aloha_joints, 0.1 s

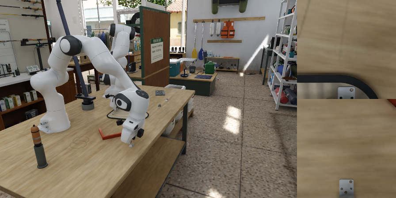R joints 5 37 -6 109 5 49 -4, 628 -372 44, -26 0 -96, 0 100 0, 34. L joints 17 20 34 154 5 17 53, 256 41 33, -26 -3 -97, -13 99 0, 28. Camera 1134 -1221 605, -40 86 -32, 91 42 -2
[0.299, 0.355, 0.596, 2.687, 0.085, 0.302, 0.926, 0.36, 0.085, 0.642, -0.110, 1.907, 0.080, 0.864, -0.067, 0.43]

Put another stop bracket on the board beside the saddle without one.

[0.299, 0.355, 0.596, 2.687, 0.085, 0.302, 0.926, 0.36, 0.082, 0.667, -0.108, 1.901, 0.085, 0.845, -0.064, 0.43]
